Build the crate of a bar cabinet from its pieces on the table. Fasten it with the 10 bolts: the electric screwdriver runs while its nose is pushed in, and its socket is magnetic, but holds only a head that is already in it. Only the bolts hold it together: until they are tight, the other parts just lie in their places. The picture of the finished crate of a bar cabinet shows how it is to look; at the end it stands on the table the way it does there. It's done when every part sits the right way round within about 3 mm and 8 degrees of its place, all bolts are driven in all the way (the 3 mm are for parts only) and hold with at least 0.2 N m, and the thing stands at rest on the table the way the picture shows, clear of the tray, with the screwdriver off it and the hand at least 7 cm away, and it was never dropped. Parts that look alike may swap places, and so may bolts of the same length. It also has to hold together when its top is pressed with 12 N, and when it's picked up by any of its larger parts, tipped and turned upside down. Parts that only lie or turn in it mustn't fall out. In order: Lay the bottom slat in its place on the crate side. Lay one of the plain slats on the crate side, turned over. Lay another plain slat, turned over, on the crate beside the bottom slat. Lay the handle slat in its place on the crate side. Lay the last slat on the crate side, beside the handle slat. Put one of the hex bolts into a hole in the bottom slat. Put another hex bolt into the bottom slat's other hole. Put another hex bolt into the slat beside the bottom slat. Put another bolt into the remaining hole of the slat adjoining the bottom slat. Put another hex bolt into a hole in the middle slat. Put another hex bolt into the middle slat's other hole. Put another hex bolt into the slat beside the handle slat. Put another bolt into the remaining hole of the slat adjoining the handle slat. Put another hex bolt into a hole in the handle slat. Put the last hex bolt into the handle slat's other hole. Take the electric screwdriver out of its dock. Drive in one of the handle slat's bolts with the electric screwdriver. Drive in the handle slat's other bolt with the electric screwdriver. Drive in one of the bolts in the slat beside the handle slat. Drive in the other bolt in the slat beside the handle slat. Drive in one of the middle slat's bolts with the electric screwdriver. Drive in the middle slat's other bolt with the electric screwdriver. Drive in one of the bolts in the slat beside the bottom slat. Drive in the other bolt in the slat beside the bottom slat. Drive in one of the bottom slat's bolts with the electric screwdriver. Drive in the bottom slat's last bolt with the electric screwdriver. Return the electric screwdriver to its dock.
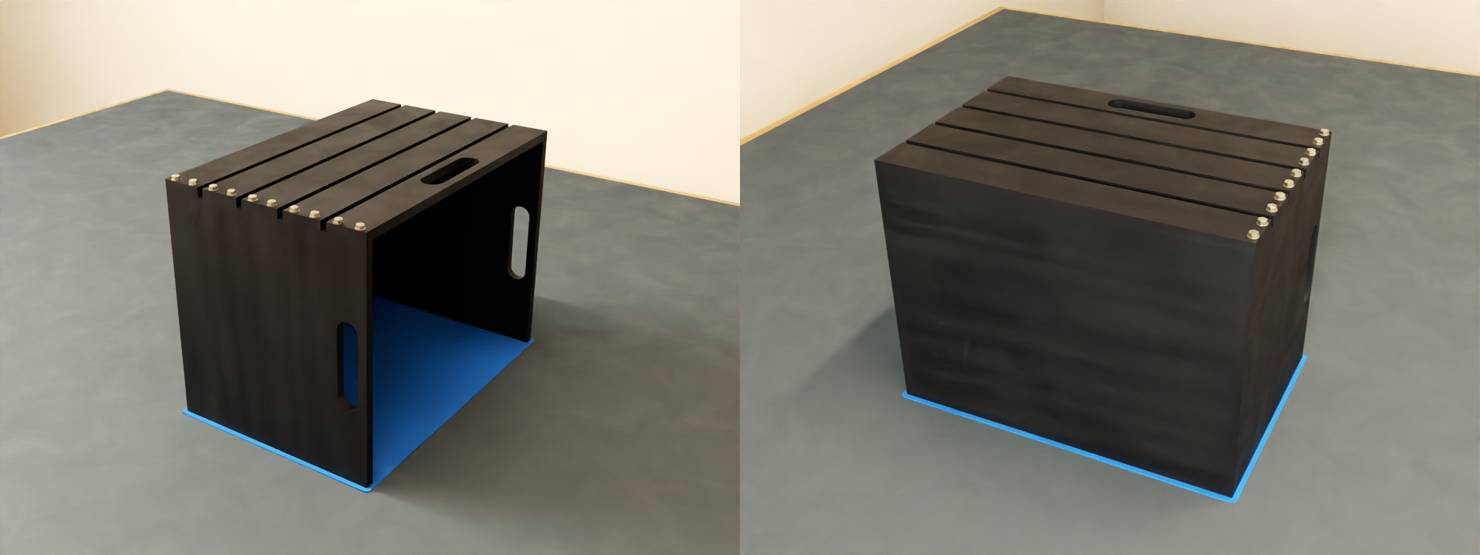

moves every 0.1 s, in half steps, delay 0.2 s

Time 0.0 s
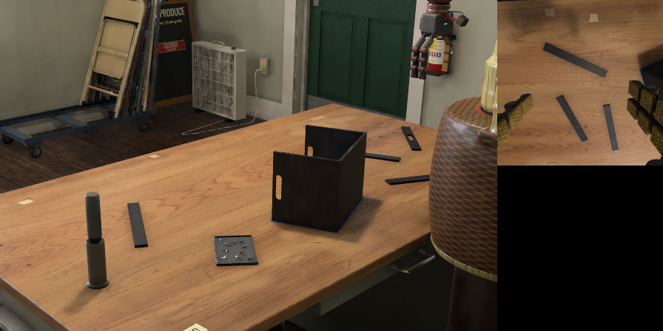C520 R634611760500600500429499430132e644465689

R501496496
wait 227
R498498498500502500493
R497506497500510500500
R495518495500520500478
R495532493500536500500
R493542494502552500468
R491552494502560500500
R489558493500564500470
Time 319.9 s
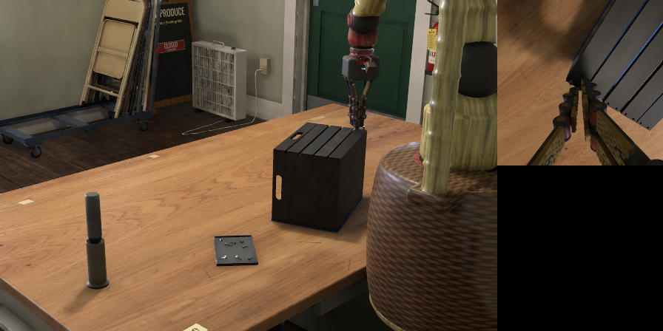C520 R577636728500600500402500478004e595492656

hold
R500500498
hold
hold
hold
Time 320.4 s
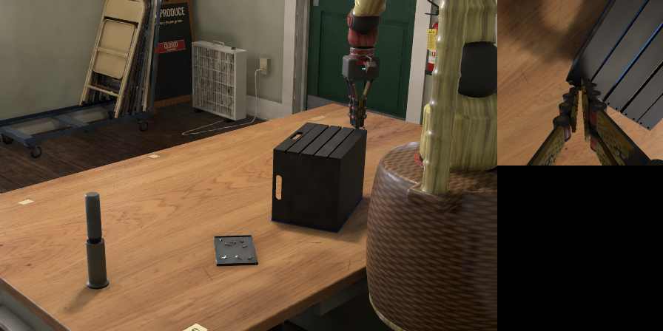C520 R578636728500600500402500478004e595492656

hold
hold
hold
hold
R501498496
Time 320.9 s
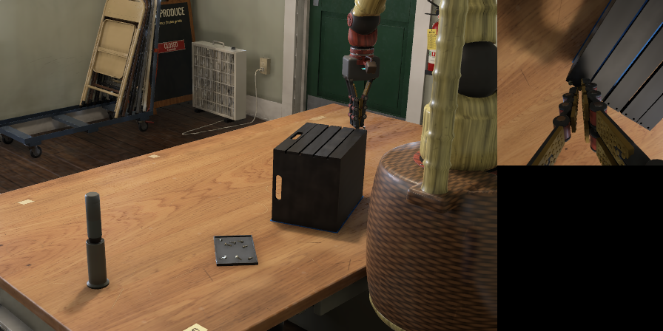C520 R578636728500600500402500478004e595493656

R501496496
hold
R501498496
R501500496
hold
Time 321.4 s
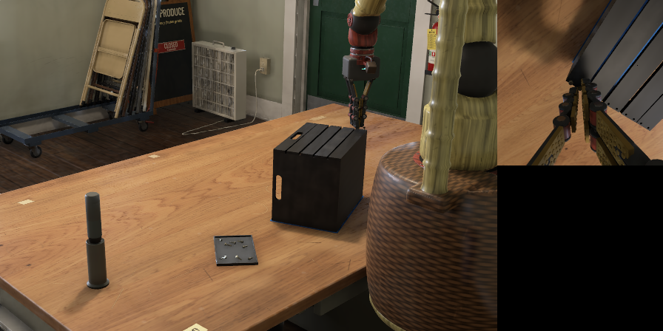C520 R578636728500600500402500478004e595492656

hold
hold
hold
hold
hold
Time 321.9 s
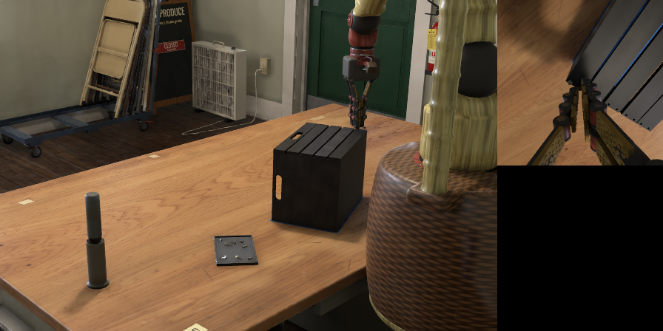C520 R578636728500600500402500478004e595492656

hold
R503500497500500500514
R503500497500500500506
hold
hold
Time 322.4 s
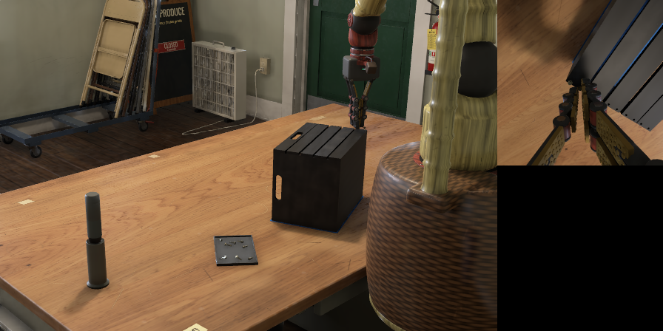C520 R578636728500600500402500478004e595492656

hold
R498496498
hold
hold
hold
